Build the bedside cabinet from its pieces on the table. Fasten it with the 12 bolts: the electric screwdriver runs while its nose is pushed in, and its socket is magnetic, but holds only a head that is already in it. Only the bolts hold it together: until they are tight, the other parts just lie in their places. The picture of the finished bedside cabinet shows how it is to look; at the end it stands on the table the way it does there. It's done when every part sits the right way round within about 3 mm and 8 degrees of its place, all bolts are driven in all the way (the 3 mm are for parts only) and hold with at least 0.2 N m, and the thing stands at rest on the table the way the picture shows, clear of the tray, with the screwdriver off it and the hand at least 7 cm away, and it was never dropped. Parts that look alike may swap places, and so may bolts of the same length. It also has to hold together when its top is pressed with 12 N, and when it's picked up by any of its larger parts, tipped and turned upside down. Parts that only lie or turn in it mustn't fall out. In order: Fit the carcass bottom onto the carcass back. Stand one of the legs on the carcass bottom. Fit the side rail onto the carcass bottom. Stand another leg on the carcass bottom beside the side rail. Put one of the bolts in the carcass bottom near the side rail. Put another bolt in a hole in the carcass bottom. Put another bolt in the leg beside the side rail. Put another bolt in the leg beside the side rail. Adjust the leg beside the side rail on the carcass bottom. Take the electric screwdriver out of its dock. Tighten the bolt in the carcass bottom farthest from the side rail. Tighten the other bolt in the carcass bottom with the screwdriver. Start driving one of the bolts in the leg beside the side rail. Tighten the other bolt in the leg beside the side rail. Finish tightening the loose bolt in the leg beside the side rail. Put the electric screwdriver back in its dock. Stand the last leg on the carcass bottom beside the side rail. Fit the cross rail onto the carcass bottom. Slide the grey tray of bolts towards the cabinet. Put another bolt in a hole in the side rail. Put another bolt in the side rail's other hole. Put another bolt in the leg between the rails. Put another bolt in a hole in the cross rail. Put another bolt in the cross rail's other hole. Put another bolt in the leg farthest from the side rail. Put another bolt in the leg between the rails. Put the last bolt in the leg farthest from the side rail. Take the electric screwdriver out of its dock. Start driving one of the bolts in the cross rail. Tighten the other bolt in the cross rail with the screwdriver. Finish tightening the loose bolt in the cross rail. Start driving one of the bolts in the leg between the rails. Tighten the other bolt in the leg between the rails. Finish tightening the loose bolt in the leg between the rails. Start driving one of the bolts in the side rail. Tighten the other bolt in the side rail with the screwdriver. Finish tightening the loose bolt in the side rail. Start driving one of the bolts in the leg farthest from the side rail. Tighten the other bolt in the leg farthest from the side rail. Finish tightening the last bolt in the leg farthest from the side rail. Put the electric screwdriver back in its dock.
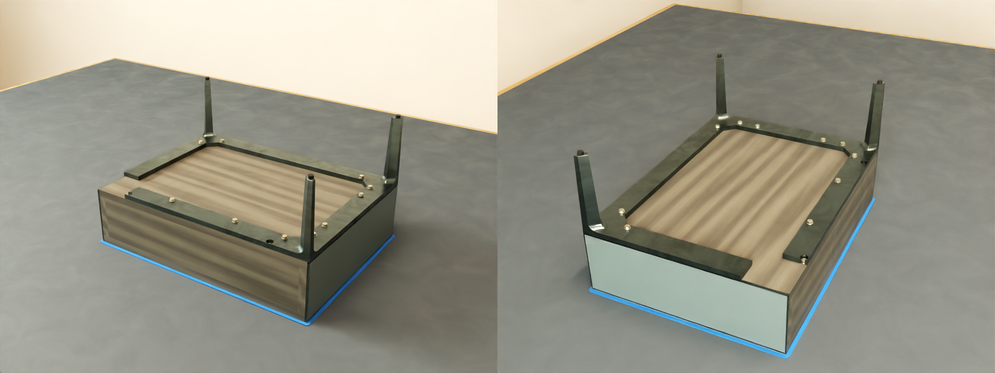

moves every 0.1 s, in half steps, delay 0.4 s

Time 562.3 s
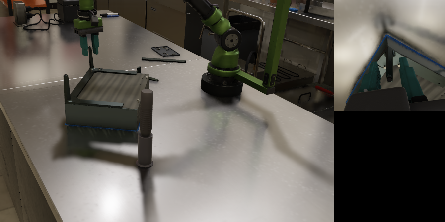C526 R436617595504600500580497561032e510545600

hold
hold
hold
hold
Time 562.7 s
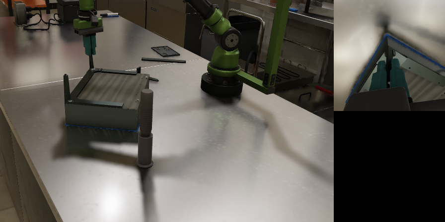C526 R436617595504600500580497561008e510545600

hold
hold
hold
hold
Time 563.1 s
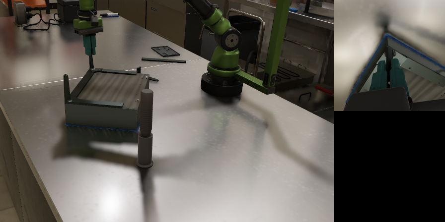C526 R436617595504600500580497561008e510545600

hold
hold
hold
hold
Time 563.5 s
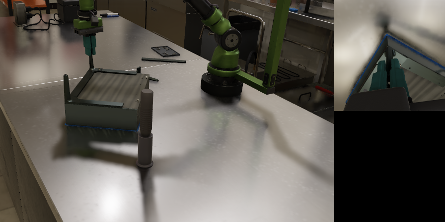C526 R436617595504600500580497561008e510545600

hold
hold
hold
hold
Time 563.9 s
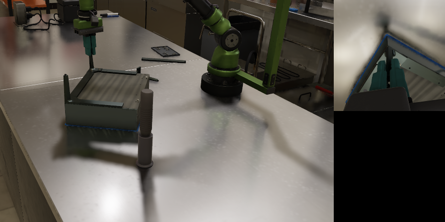C526 R436617595504600500580497561008e510545600

hold
hold
hold
hold
